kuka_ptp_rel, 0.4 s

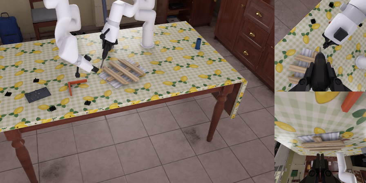R joints 1 7 -3 133 52 63 42, 455 -197 883, -12 70 -71, -98 -19 -2, 2. L joints 29 8 16 103 9 52 -6, 456 -104 1047, 9 -32 -94, -74 -66 16, 31. Camera 1942 -414 1961, -72 25 -65, 31 95 3

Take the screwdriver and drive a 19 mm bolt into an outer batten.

R: PTP_REL {A1 0.78, A2 -2.18, A3 0.88, A4 3.53, A5 8.40, A6 -6.80, A7 -0.66}
R: GRIP(0.0)
L: GRIP(0.0)
